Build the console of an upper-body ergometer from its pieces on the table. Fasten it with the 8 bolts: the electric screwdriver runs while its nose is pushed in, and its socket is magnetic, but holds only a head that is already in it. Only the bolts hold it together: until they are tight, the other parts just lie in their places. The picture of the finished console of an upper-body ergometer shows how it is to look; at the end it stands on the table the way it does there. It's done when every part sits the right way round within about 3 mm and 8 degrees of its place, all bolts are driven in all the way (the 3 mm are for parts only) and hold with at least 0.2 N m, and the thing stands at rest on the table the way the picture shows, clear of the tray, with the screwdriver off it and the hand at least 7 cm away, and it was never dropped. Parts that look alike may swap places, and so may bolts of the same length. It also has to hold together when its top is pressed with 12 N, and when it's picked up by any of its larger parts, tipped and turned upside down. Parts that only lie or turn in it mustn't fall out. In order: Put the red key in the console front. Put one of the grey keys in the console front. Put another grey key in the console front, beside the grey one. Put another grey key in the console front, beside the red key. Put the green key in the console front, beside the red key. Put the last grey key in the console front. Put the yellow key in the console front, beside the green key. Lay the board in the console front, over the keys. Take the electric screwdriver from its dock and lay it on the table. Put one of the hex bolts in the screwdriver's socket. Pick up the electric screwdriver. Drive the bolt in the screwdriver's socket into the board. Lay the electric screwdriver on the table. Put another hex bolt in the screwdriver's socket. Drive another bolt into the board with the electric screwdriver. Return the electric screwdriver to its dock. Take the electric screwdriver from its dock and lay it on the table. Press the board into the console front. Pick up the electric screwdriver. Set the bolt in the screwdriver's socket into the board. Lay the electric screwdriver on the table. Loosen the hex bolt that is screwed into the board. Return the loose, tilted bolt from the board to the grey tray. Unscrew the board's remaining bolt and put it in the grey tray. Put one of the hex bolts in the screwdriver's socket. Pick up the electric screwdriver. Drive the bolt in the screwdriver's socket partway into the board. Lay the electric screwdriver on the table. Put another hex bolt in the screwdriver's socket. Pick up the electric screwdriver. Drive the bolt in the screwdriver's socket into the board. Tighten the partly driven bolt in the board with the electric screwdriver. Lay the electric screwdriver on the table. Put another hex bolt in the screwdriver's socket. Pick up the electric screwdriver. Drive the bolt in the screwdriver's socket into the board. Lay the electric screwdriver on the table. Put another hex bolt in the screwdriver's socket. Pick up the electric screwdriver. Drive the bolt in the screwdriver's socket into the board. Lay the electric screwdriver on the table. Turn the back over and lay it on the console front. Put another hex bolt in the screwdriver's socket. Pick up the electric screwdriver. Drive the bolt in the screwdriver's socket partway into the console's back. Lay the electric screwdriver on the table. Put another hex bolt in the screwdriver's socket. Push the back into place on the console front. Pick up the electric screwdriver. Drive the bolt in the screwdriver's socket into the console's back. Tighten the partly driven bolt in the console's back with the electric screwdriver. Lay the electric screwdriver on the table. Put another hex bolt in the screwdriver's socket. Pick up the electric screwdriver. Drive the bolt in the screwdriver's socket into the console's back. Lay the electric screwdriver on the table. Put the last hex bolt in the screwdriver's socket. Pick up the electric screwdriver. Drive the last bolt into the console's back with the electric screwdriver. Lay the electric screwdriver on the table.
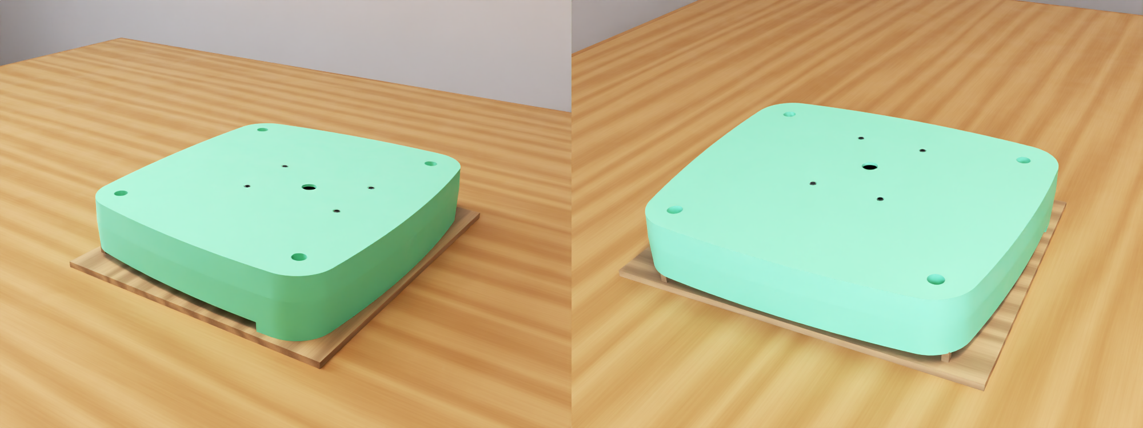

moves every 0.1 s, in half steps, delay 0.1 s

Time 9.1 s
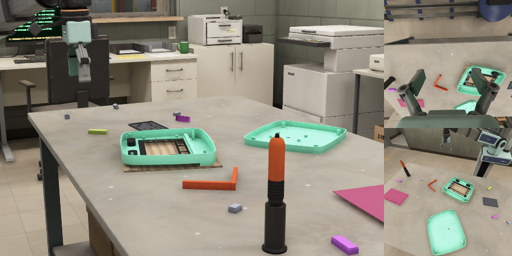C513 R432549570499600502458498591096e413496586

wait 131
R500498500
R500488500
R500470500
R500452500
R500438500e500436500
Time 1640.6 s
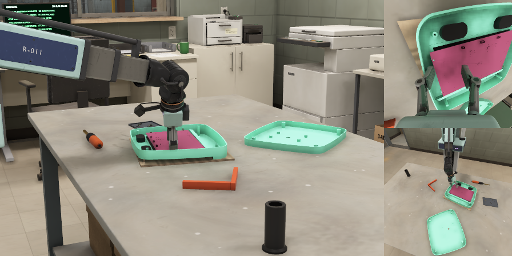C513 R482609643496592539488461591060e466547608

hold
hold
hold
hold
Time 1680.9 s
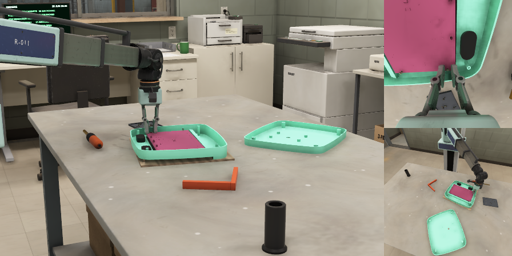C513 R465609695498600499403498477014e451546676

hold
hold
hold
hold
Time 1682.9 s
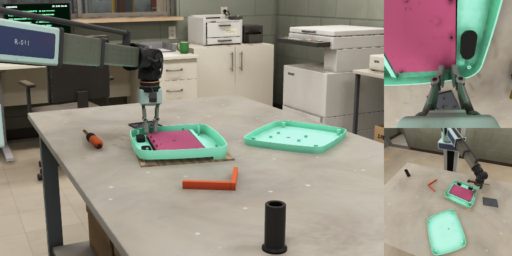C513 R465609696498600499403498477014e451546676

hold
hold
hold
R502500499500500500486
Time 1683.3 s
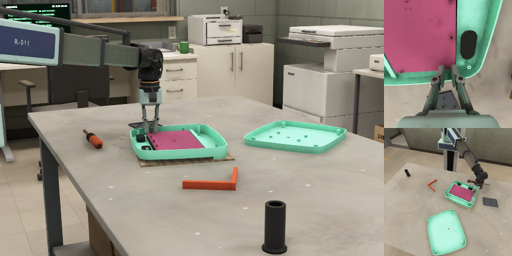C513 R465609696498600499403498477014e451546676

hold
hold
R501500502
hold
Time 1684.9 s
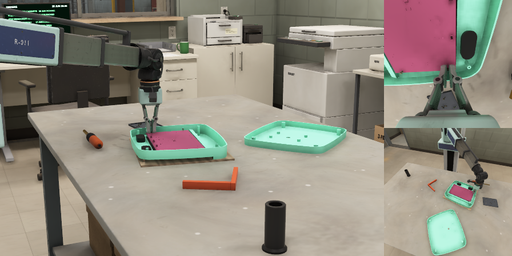C513 R465609696498600498403498477004e451546676

hold
hold
hold
hold
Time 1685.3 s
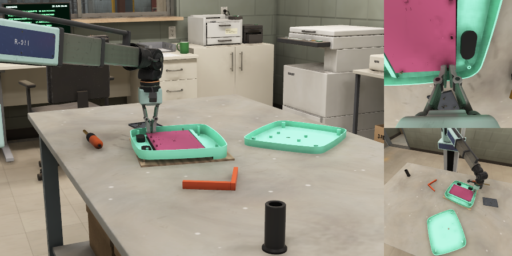C513 R465609696498600498403498477004e451546676

hold
hold
hold
hold
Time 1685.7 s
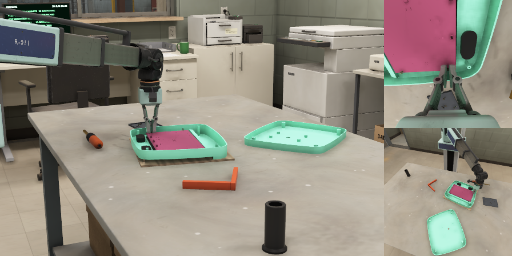C513 R465609696498600498403498477004e451546676

hold
hold
hold
hold
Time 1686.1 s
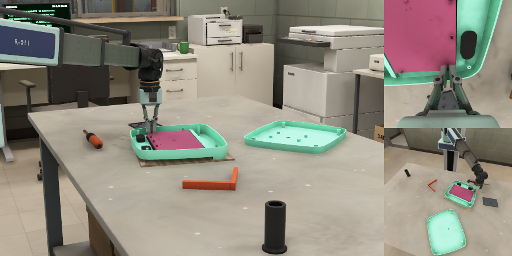C513 R465609696498600498403498477004e451546676

hold
hold
hold
hold
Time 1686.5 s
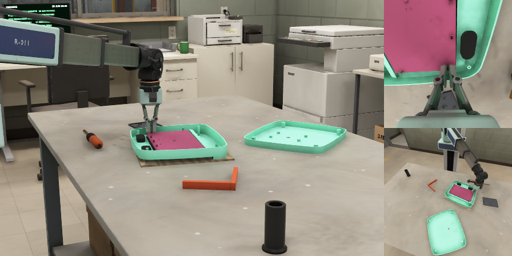C513 R465609696498600498403498477004e451546676

hold
hold
hold
hold
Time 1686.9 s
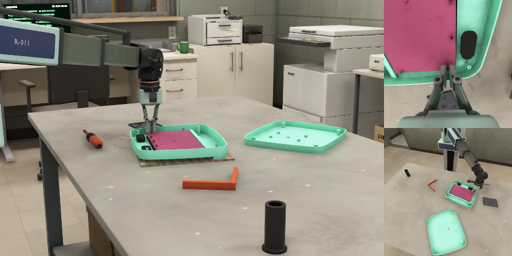C513 R465609696498600498403498477004e451546676

hold
hold
hold
hold
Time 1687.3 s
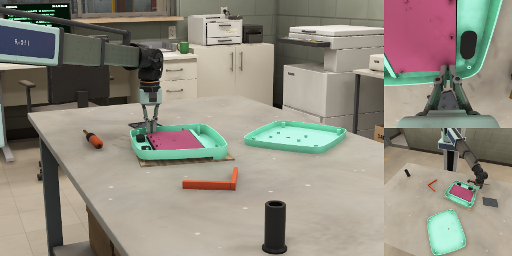C513 R465609696498600498403498477004e451546676

hold
hold
hold
hold
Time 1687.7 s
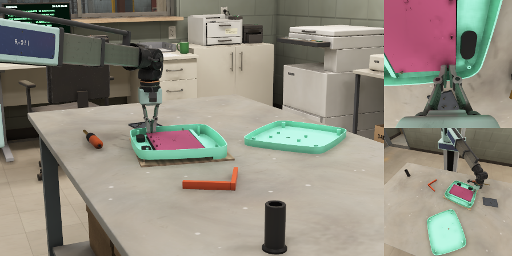C513 R465609696498600498403498477004e451546676

R501500502500496500500
R500500500500492500500
R500500500500488500500
R500500500500486500500
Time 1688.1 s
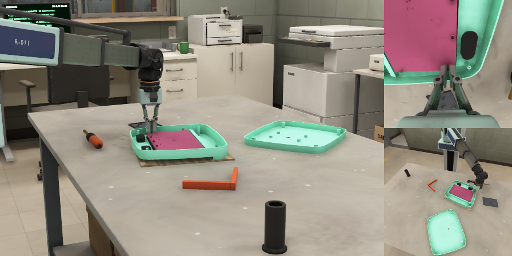C513 R465609696498600498403498475003e452546676

R501506502500484500500
R501504502500484500500
R500504500500488500500
R498504501500492500500
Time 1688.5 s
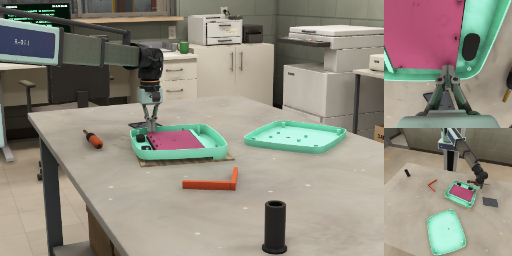C513 R465609696499600498406498466000e452545676

hold
hold
hold
hold
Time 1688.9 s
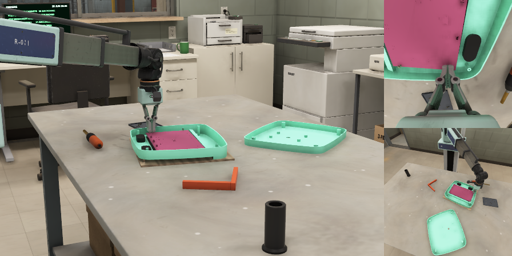C513 R465609696499600498407498464000e451545676

hold
hold
hold
hold
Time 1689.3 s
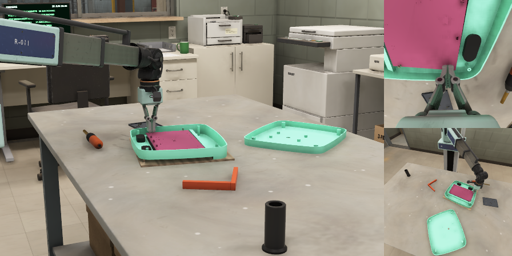C513 R465609696499600498407498464000e451545676

hold
hold
hold
hold
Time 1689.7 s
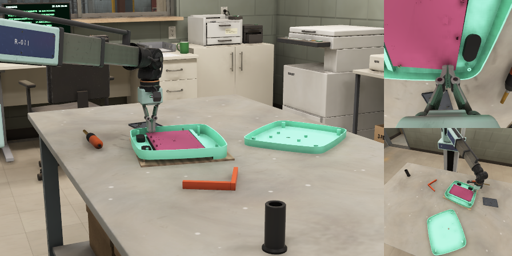C513 R465609696499600498407498464000e451545676

hold
hold
hold
hold
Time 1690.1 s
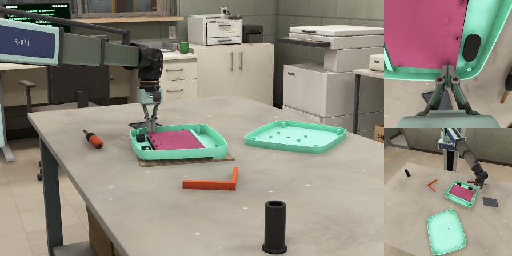C513 R465609696499600498407498464000e451545676

hold
hold
hold
hold
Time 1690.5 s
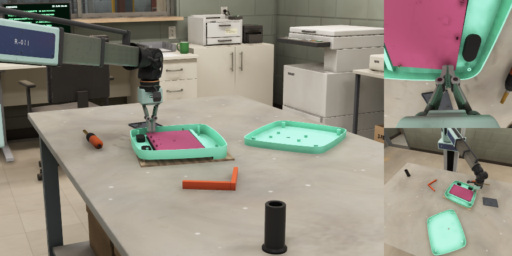C513 R465609696499600498407498464000e451545676

hold
hold
hold
hold
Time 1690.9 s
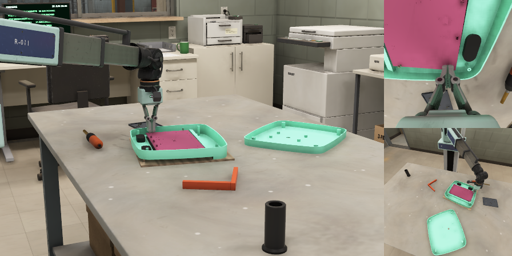C513 R465609696499600498407498464000e451545676

hold
hold
hold
hold
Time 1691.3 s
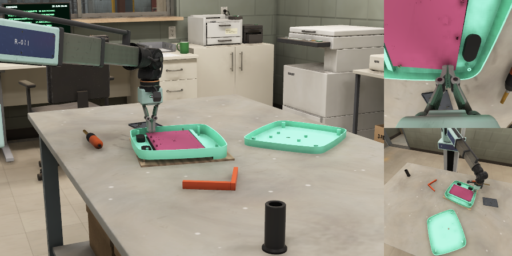C513 R465609696499600498407498464000e451545676

hold
hold
hold
hold
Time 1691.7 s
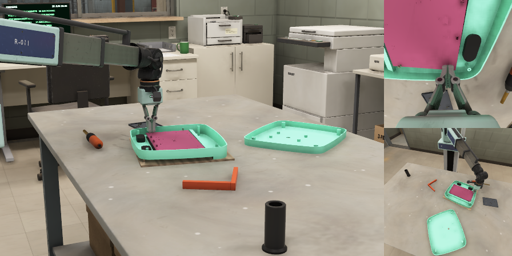C513 R465609696499600498407498464000e451545676

hold
hold
hold
hold
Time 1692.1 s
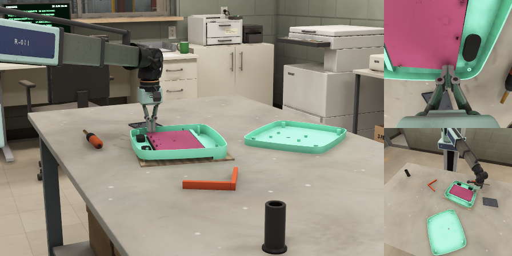C513 R465609696499600498407498464000e451545676

hold
hold
R500500500
R498498501500500500514
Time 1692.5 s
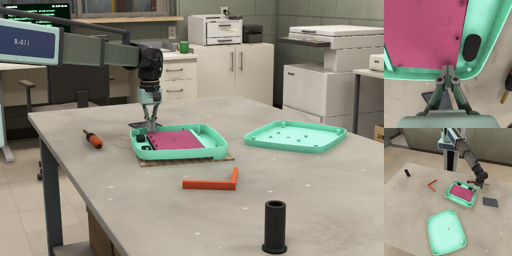C513 R465609696499600498407498464000e451545676

R500496500500500500505
R499496498500502500500
R499498498500514500500
R499500498500528500500
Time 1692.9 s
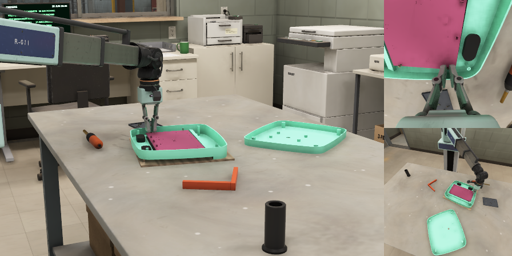C513 R465608696499600498407498464009e451545676

R499502498500526500500
R500504500500516500500
R500506500
R500506500
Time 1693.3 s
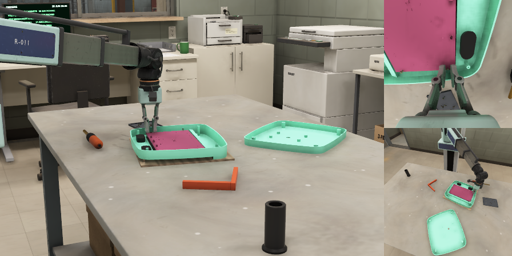C513 R465609696499600498403498477011e451545676

hold
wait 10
R503500501
hold
hold
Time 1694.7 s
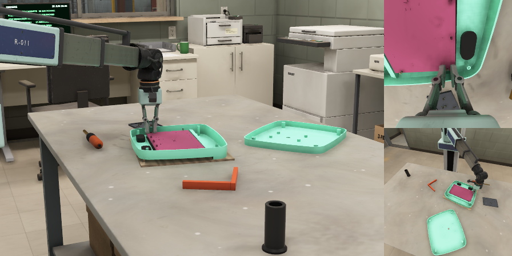C513 R465609696499600498403498477011e451546676

R501500502500500500489
hold
hold
hold
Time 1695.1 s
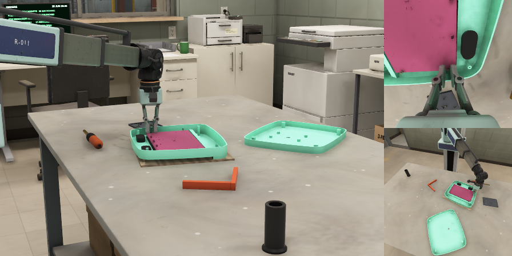C513 R465609696498600498403498477006e451546676

hold
hold
hold
hold
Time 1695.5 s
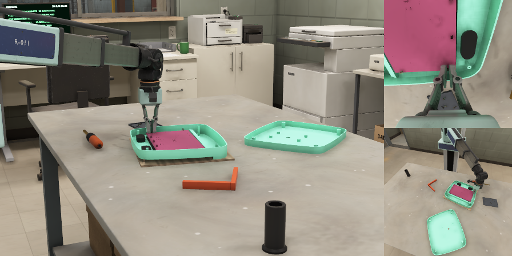C513 R465609696499600498403498477005e451546676

hold
R500502500
R500504500
R500508500
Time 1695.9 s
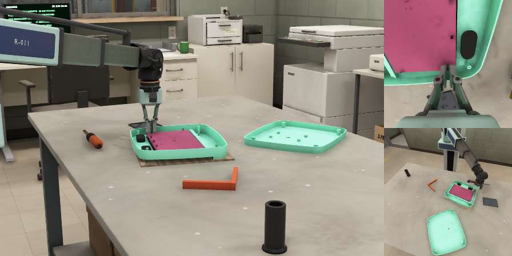C513 R465609696499600498403498477005e451546676

hold
R501510502
R501512502
hold
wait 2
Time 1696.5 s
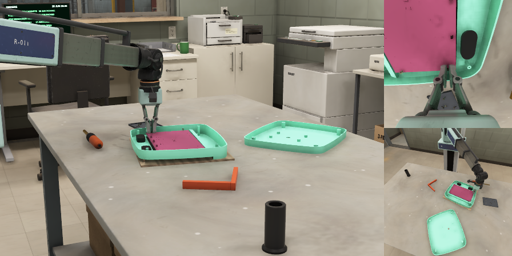C513 R465609696499600498403498477005e451546677

hold
hold
hold
hold
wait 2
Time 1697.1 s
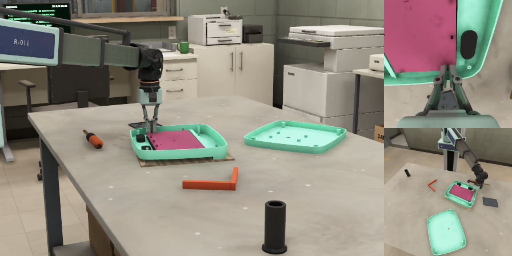C513 R465609696499600498403498477005e451546677

hold
hold
hold
hold
hold
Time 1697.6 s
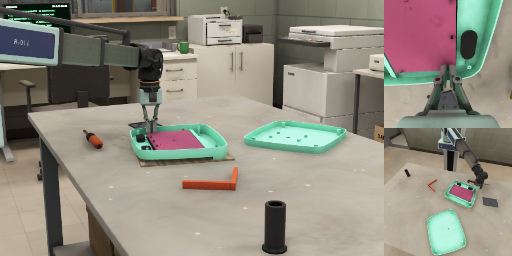C513 R465609696499600498403498477005e451546677

hold
hold
hold
hold
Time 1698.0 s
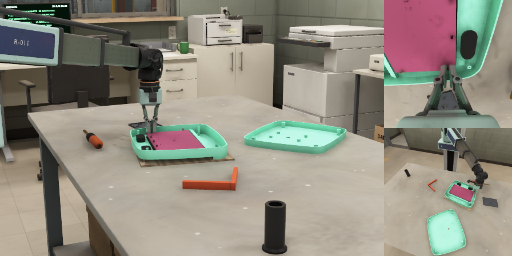C513 R465609696499600498403498477005e451546677

hold
hold
hold
hold
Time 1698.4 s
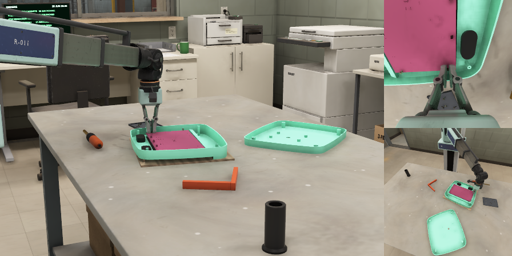C513 R465609696499600498403498477005e451546677

hold
hold
hold
hold
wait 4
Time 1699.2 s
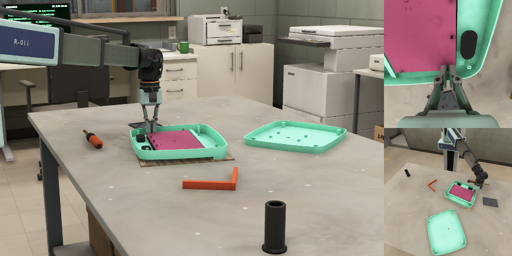C513 R465609696499600498403498477004e451546677

hold
hold
hold
hold
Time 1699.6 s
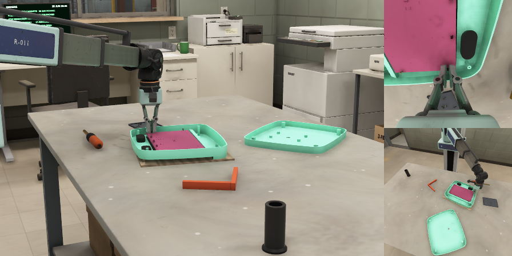C513 R465609696499600498403498477004e451546677

hold
hold
hold
hold
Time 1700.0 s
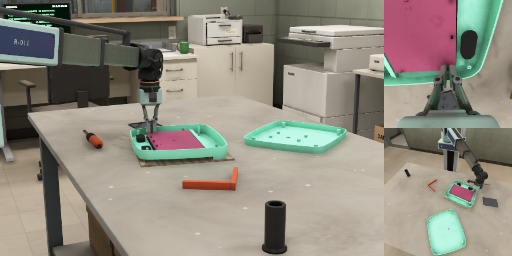C513 R465609696499600498403498477005e451546677

R500512500
R500516500
hold
R500518500
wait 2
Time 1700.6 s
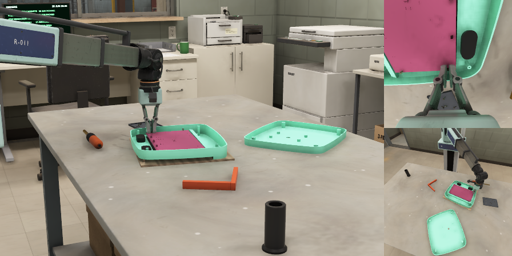C513 R465609696499600499403499477005e451546677

hold
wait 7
R500518500500498500500
R500516500500494500500
R500516500500492500500
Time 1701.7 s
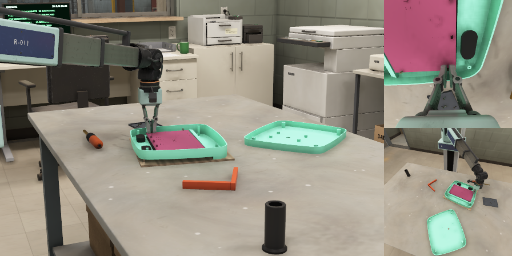C513 R465609696499600499403499477005e451546677

R500518500500490500500
R500518500500488500500
R500518500498488501500
R500516500498490501500
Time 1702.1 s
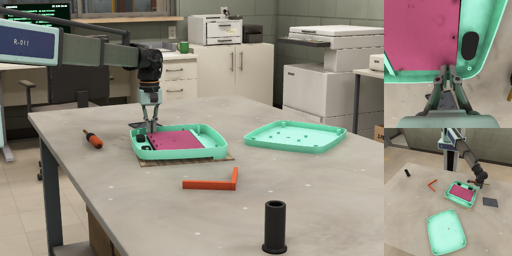C513 R465609696499600499404499472005e451546676

hold
hold
hold
hold
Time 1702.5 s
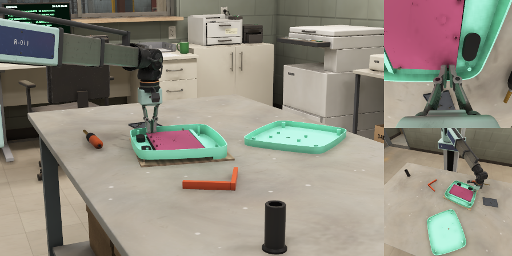C513 R465609696499600499405499468005e451546676

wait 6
R500516500500498500500
R500516500500496500500
R500516500498492501500
R502516499498490501500
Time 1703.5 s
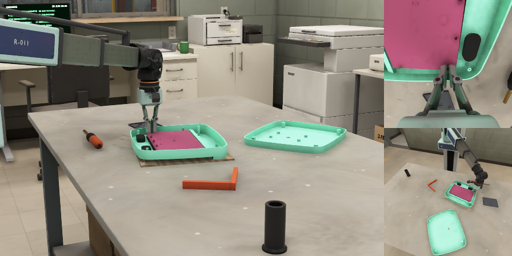C513 R465609696499600499406499467005e451546676

R502516499498488501500
R502516499500488500500
R502516499500488500500
hold
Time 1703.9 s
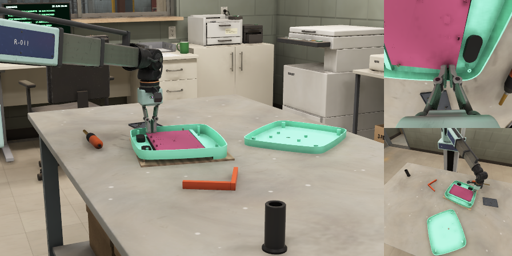C513 R465609696499600499408499460005e451546676

hold
hold
hold
hold
